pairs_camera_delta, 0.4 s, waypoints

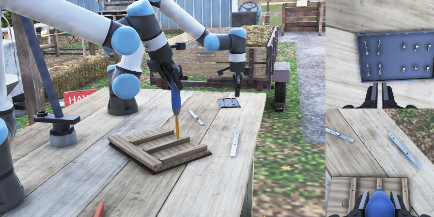R 42 -86 1230, 40 78 49, 57 20 -80, 32. L 359 -81 1739, 5 95 30, 8 -30 95, 6. Camera 524, -5 -95 -30

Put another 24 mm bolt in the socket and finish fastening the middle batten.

R: position x=+0 y=+5 z=+2 grip=-10 | L: position x=+0 y=+0 z=+0 grip=+2
